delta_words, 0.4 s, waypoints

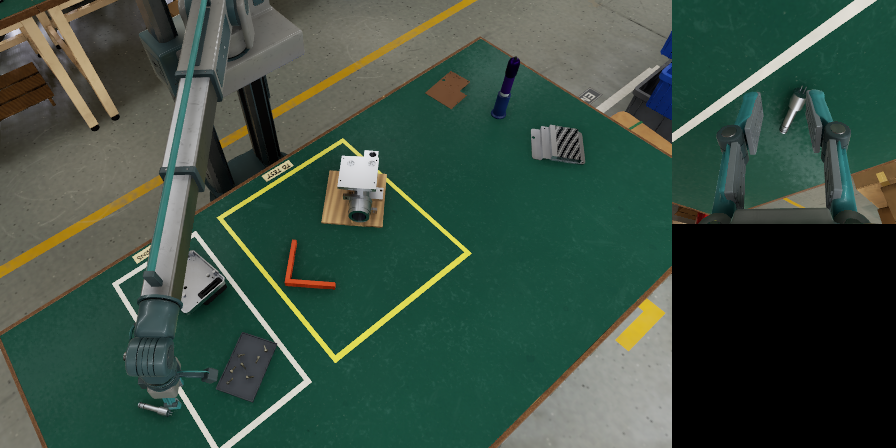R -402 1098 285, -11 99 -3, 7 -2 -100, 36. Base. Camera 1185, -4 84 55, 100 5 0

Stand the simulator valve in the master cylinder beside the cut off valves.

R left 5 down 11 near 36 cw 19 tipright 10 B500500500
